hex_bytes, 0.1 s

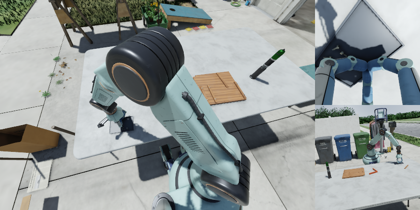R -236 638 230, 0 100 0, -38 0 93, 1, tips 0 -9 132, 7 4 132, -7 4 132. Base. Head -14 62. Camera 650, 0 88 47, 100 0 0

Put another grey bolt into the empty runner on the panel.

7EC82A7C18008006D4FFF800800800800800800800800800800800800800800
